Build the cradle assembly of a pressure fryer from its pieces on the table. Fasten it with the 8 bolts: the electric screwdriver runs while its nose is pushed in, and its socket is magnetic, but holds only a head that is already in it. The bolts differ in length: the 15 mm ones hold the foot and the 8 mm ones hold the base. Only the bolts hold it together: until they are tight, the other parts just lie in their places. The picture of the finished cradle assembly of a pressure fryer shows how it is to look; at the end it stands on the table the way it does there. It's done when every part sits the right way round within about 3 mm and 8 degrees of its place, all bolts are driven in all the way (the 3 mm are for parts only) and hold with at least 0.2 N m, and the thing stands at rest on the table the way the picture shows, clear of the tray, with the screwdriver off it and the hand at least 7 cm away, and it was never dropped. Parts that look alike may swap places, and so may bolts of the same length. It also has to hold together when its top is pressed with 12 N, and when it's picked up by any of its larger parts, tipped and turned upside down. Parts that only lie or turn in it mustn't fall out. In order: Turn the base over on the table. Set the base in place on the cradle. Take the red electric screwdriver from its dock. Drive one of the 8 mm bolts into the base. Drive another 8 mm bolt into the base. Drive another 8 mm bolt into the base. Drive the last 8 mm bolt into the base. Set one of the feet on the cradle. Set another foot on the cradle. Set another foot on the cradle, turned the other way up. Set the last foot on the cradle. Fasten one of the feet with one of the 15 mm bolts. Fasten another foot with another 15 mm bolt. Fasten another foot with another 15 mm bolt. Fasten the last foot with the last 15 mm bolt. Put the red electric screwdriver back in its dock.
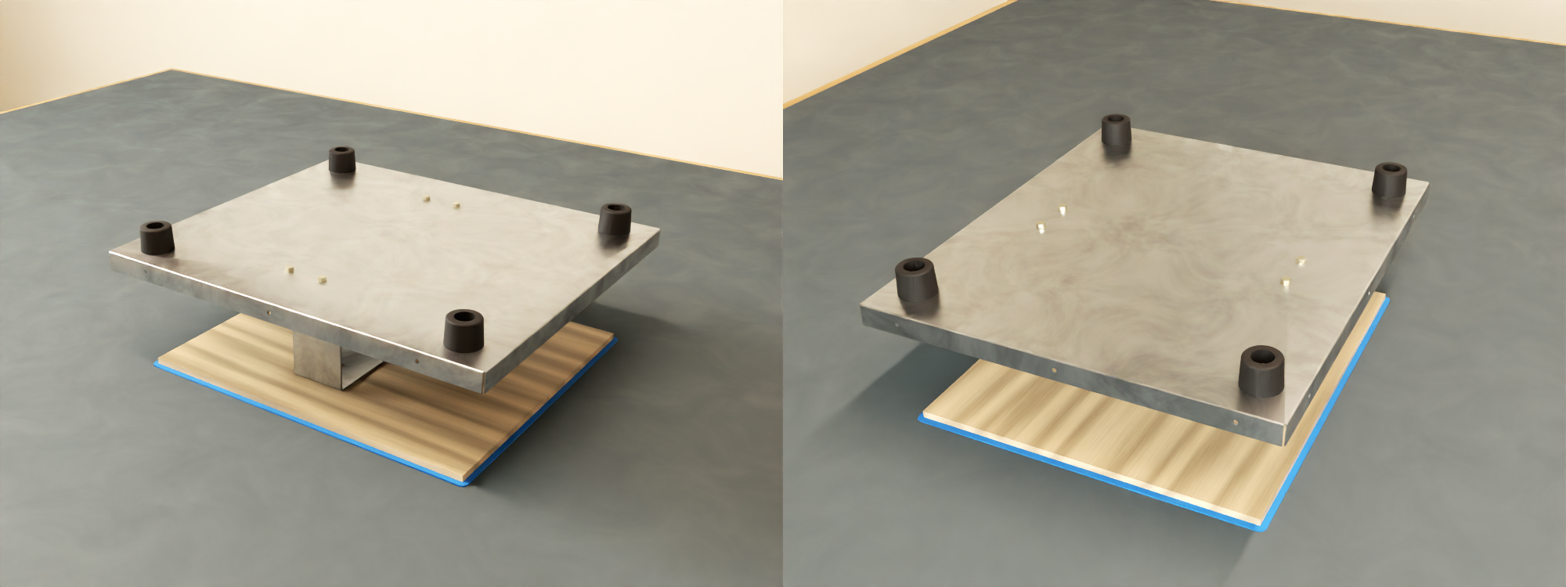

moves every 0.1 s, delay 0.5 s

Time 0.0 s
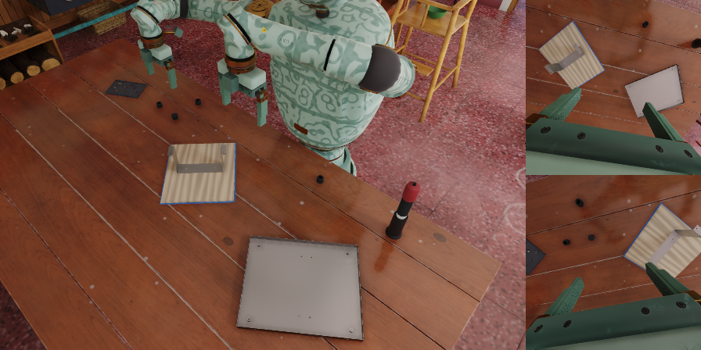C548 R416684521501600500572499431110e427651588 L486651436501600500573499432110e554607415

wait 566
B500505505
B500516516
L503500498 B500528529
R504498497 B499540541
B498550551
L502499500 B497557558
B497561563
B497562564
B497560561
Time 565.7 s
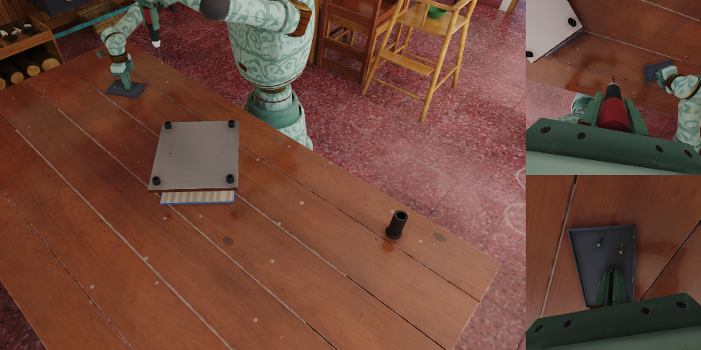C548 R354743596500600500509500600006e383680663 L405658561499600500424499565037e464622524

R501500500500499500507
hold
R501499500500500500500
hold
R501496499
R501490499
R503486498498494498500
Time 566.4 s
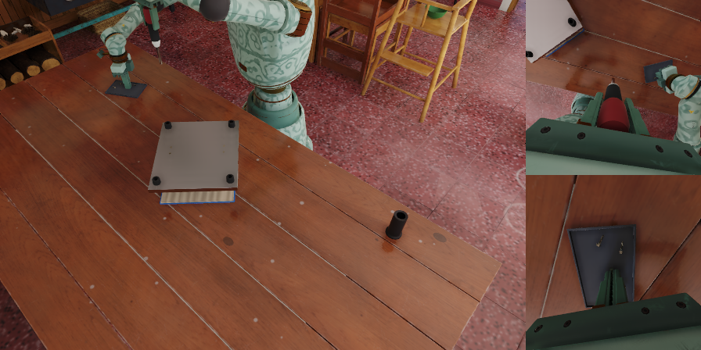C548 R354743596500600500508500600002e383680663 L405658561499600500424499565037e464622524

R506484497494487494500
R509481495490478491500
R511476493486471489500
R513474491483468490500
R514473490480468491500
R514474490478468492500e500501506
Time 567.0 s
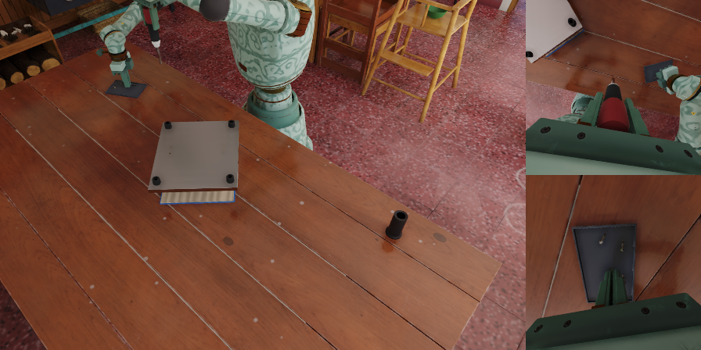C548 R355739595502600498503502600002e382678664 L405658561499600500424499565037e464622524

R514474490477469493500
R514474490476470495500
R514473490474471496500
R516473490472473498500
R516473490470474499500
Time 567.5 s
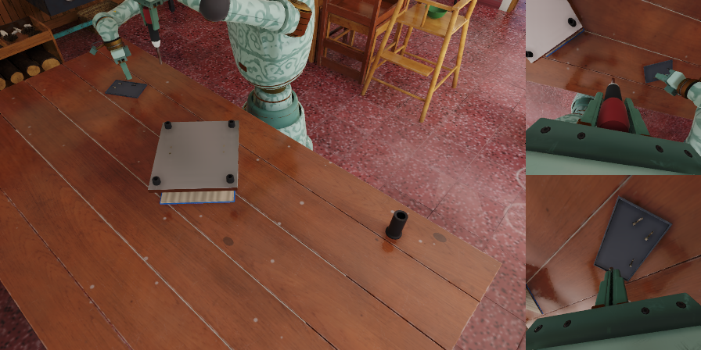C548 R362726590526594477454533583002e382675668 L405658561499600500424499565037e464622524

R517475489469476500500
R519478487468477501500
R523483485466479502500
R525487485465481503500
R525490486464484504500
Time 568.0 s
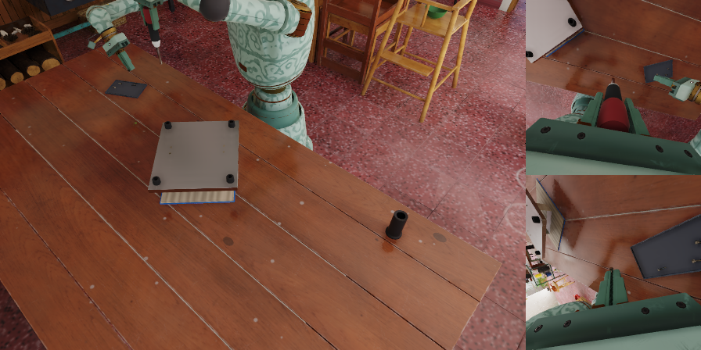C548 R368714585547578458428561533002e382675669 L405658561499600500424499565037e464622524

R525492486464486505500
R524494486463488506500
R524495485463491506500
R524496484468494505500
R525497482474496504500
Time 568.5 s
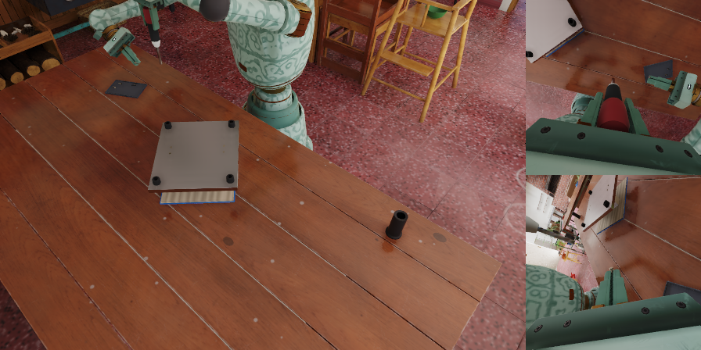C548 R380702578567546442427554458002e385684669 L405658561499600500424499565037e464622524

R527499479485498502500
R529499476494499501500
R526499479e509511487
R518500485
R510500492
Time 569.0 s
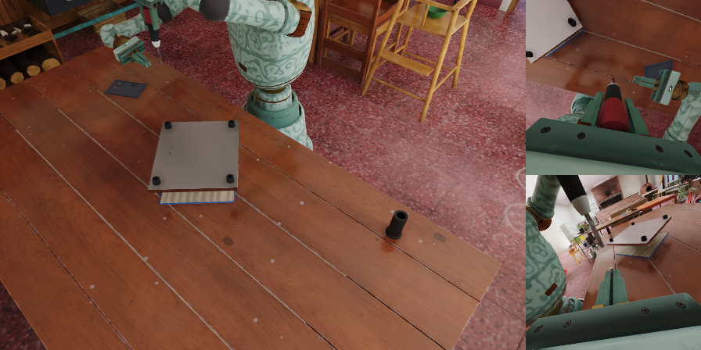C548 R393699570575514435434508426002e392697665 L405658561499600500424499565037e464622524

hold
hold
R501499501
hold
hold
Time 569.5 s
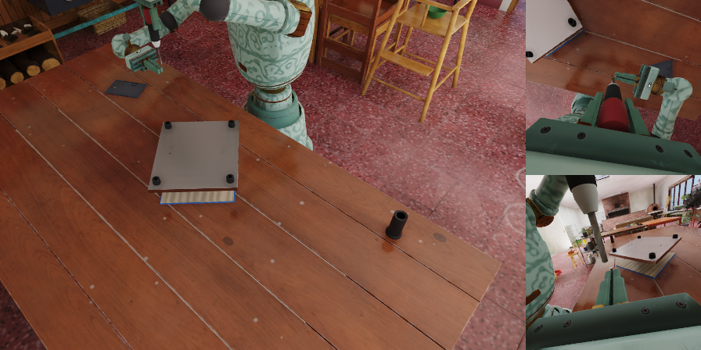C548 R404699560576509435435500424002e396701659 L405658561499600500424499565037e464622524

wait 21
L501499500
L500501499
L500502496
L499503495
L499503495
L500503497
L501502499
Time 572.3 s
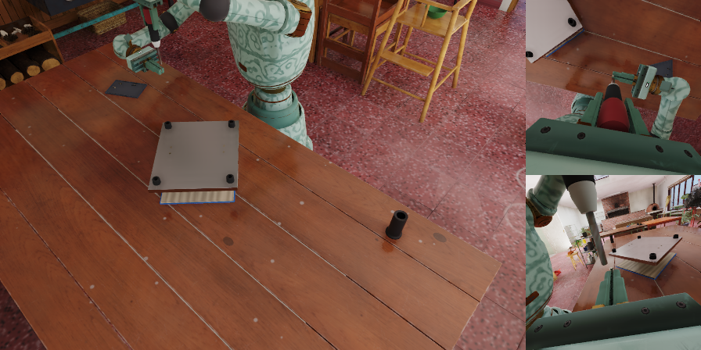C548 R405699559576509435435500424002e396702659 L405658561499600500424499565037e464622524

L501501500
L501501501
L502502501
L502503501
L501503500
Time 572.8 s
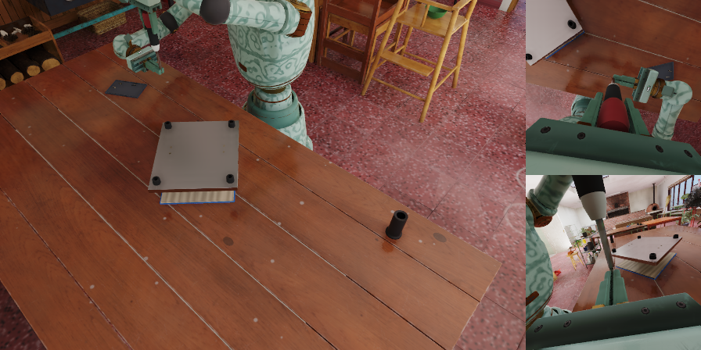C548 R405699559576509435435500424002e396702659 L404661559499600500424499565037e465624522

L501503500
L500504500
L501504501
R501497501499500499500 L501503501
R501497501498500498500
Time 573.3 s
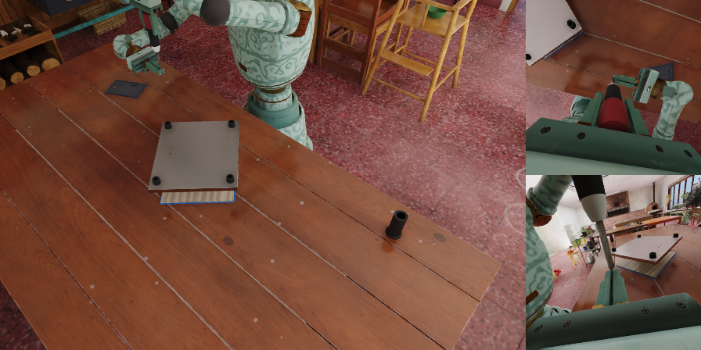C548 R405700559575510435435500424002e396702659 L404661559499600500424499565037e465625522

R501497501497500497500
R501497501497500497500 L501502500
R501497501498500497500
R501497501498500497500
R501497500 L501499500
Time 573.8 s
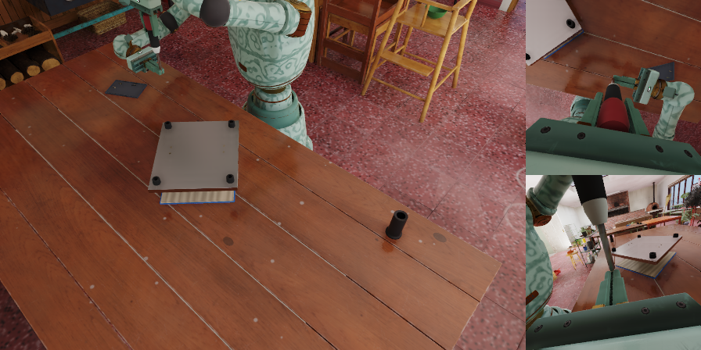C548 R405700559575509435435500424002e396702659 L404662559499600500424499565037e464625522

L500497500
hold
L501500501
hold
hold
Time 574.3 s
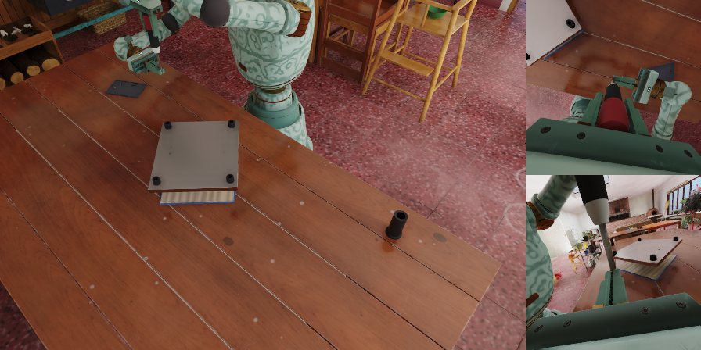C548 R405700559576504435435501424002e397703659 L404662559499600501424499565037e465625522

hold
hold
hold
hold
hold
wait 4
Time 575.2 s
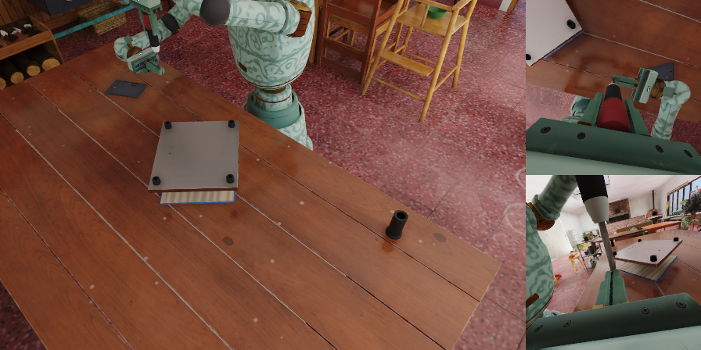C548 R405700559576504435435501424002e397703659 L404661559499600500424499565037e464625522

hold
hold
hold
L501498501
L502495502
L503492503
L504490504
L504491504
L503494503
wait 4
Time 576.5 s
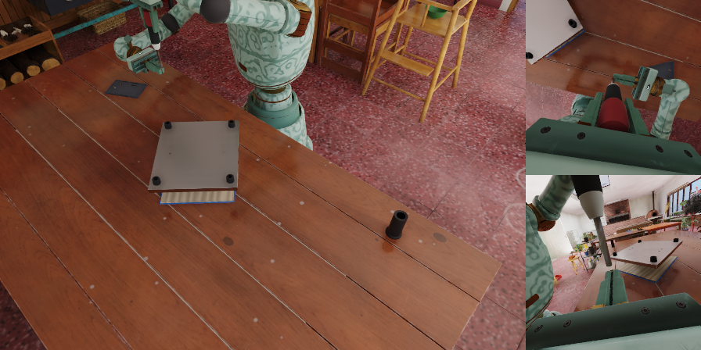C548 R405699559576504435435501424002e397703659 L405659560499600500424499565037e465623523

hold
hold
hold
hold
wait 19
L500500500
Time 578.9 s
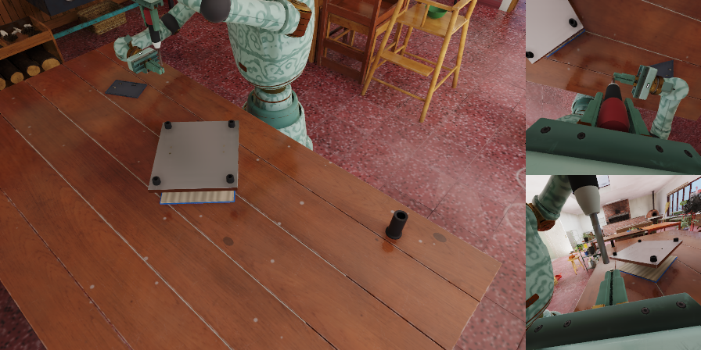C548 R405699559576504435435501424002e397703659 L405658560499600500424499565037e465622523

L499502499e498506499
L498504499
L498504499
L499502499
L501501500
L501501500
L501502500
L501502500
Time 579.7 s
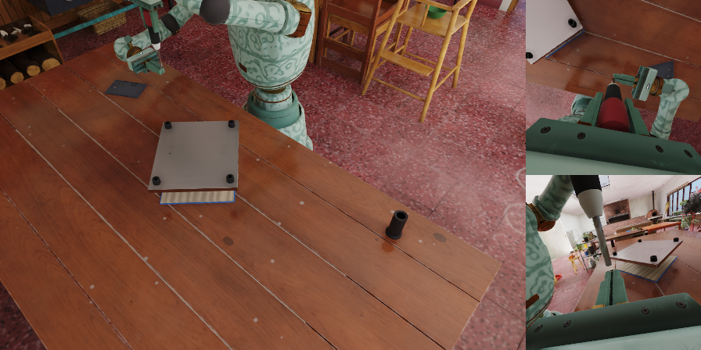C548 R405699559576504435435501424002e397704659 L405660560499600500424499565037e464624523

L502502500
L501503501
L501503501
R500497501500500500500
R500497501500500501500
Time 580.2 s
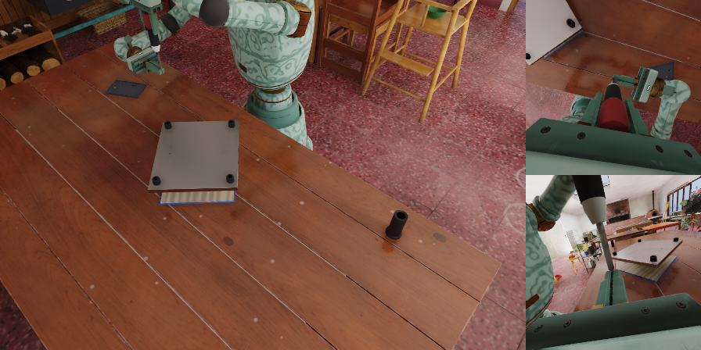C548 R405700559576504435435501424002e397704659 L404662559499600501424499565037e464626522

R500497500500500501500 L501502500
R500497500501500501500
R501497500501500502500
R501497501501500502500
L501500501
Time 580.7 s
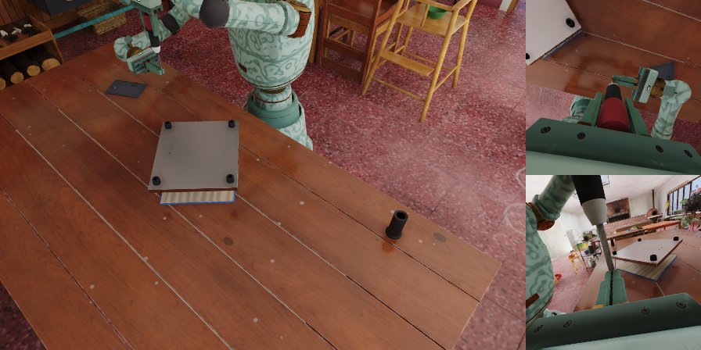C548 R405700559576505435435501424002e397704659 L404662560499600500424499565037e464626522

R501498500 L501498501
L501498501
hold
hold
hold
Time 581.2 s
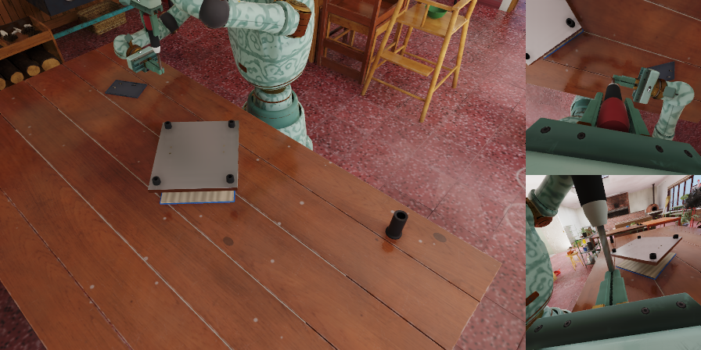C548 R405700559575510435435500424002e396702660 L404662559499600501424499565037e464626522

hold
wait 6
L501499500
hold
hold
hold
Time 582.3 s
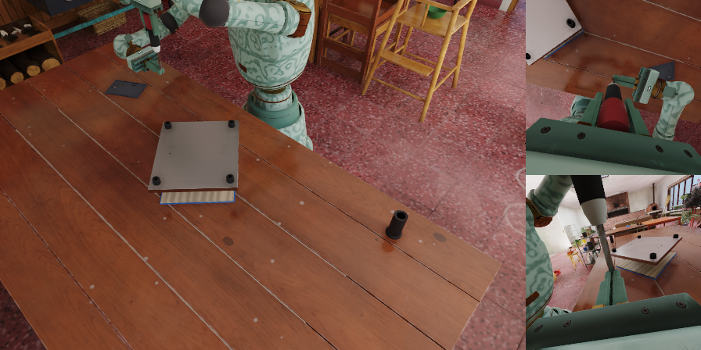C548 R405699559575509435435500424002e396702660 L404662560499600500424499565037e464626522

L501499501
hold
hold
hold
hold
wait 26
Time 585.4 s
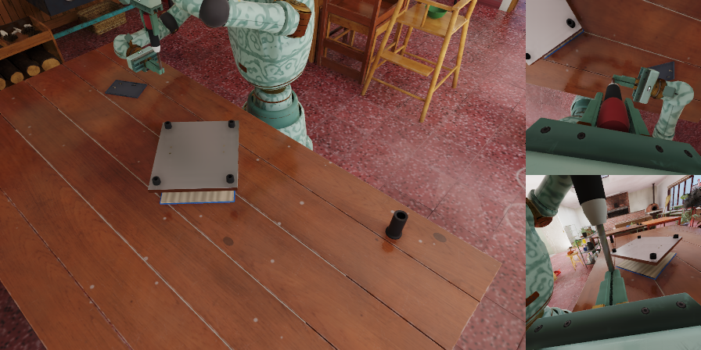C548 R405699559575509435435500424002e396702660 L404662560499600500424499565037e464626522

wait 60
R500499500500500500514
R500499500500500500508
R501500501500500500497
R501500501
L501497501
R501499500500500500497 L500497500
